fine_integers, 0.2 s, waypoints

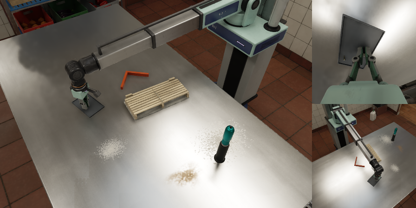R 1003 -72 21, 0 0 -100, 82 57 0, 6. Base. Camera 1202 821 987, -38 -54 -75, -82 58 0
100290,-7197,2056,14521,27816,-16,611,0,0,0

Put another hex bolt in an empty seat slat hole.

98695,-6678,5255,14677,27818,139,0,0,1,0
